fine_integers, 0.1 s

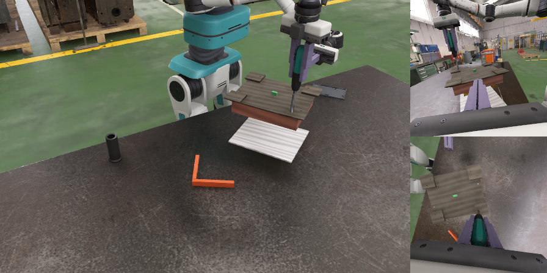R 581 -246 323, 0 3 -100, 100 -9 0, 27. L 451 9 211, 0 -99 -13, -100 0 0, 2. Base. Camera 1045 -1125 802, -56 58 -59, 72 69 0
58123,-24633,32251,-23054,-21069,-272,2688,45065,923,21130,13047,-13047,11381,163,0,0,0

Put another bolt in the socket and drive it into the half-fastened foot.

58181,-24550,32429,-27308,-15246,-331,0,45030,925,21142,13043,-13050,11389,0,-1,-5,-4
